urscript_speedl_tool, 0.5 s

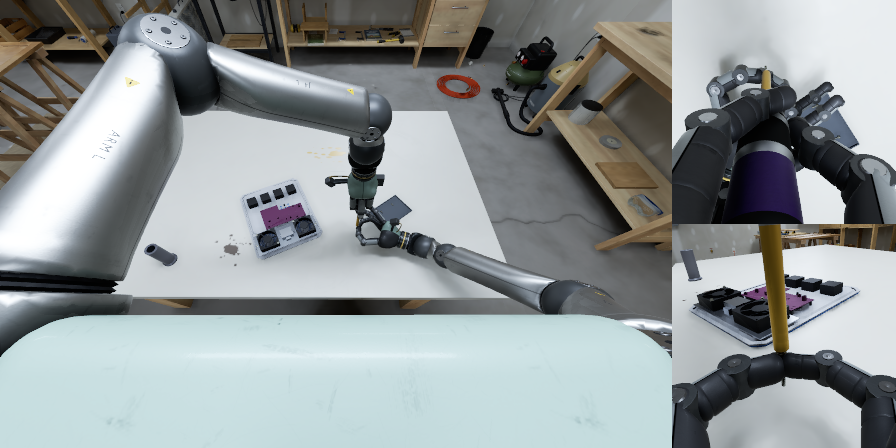R 71 680 378, -94 3 35, 35 0 94, 0, tips 0 -8 129, 23 88 140, 0 5 131, -23 89 140. L 73 558 390, 4 100 7, 4 -7 100, 24, tips 0 9 144, 23 -1 147, 0 -33 146, -23 10 140. Base. Head 0 60. Camera 749, 0 87 50, 100 0 0

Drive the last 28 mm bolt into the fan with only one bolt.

speedl(in_tool([0.000, 0.000, 0.000, 0.00, 0.00, 0.00]), a=5) # right
rq_move(255) # right
set_thumb([0.000, 0.000, 0.000]) # right
set_index([0.000, 0.000, 0.000]) # right
set_middle([0.000, 0.000, 0.000]) # right
set_ring([0.000, 0.000, 0.000]) # right
speedl(in_tool([0.001, -0.001, 0.003, 0.00, 0.00, -0.05]), a=5) # left
rq_move(236) # left
set_thumb([0.000, 0.000, 0.000]) # left
set_index([0.000, 0.000, 0.000]) # left
set_middle([0.000, 0.000, 0.000]) # left
set_ring([0.000, 0.000, 0.000]) # left
set_base([0.000, 0.000, 0.000])
set_head([0.00, 0.00])
